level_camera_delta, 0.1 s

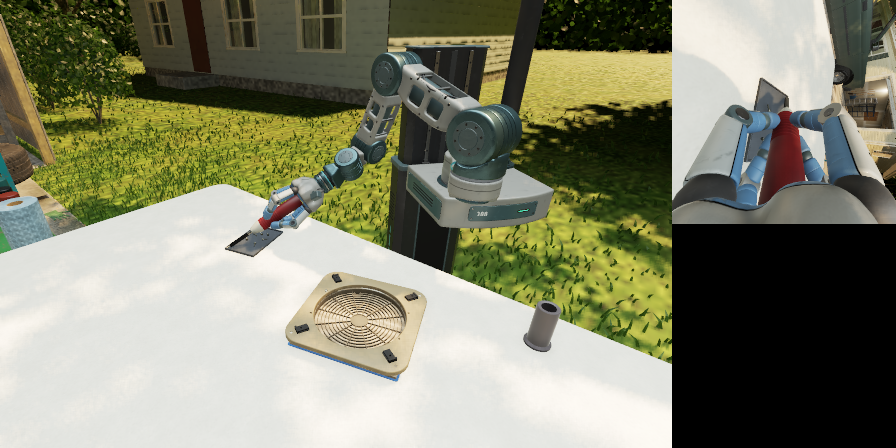R -178 450 889, -82 50 -28, -51 -41 75, 27, tips 0 -21 156, 24 0 156, 0 25 156, -23 0 157. Base. Camera 523, 0 47 88, 100 0 0

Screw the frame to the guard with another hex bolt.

R499498499453526483485t501520490i461500473m505463475r537500475 B500500500
